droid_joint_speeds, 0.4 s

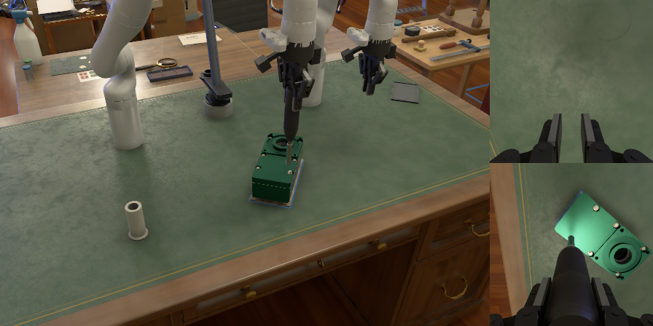R joints 28 36 -18 57 11 89 46, 501 2 310, 0 -1 -100, -100 0 0, 35. L joints -38 13 -47 114 11 58 84, 385 318 221, 0 0 -100, -99 16 0, 17. Camera 1319 -482 829, -73 32 -60, 40 91 0

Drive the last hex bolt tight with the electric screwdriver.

[0.01, 0.01, 0.00, 0.01, 0.00, -0.02, -0.01, 0.70, 0.00, 0.00, 0.00, 0.00, 0.00, 0.00, 0.00, 0.80]
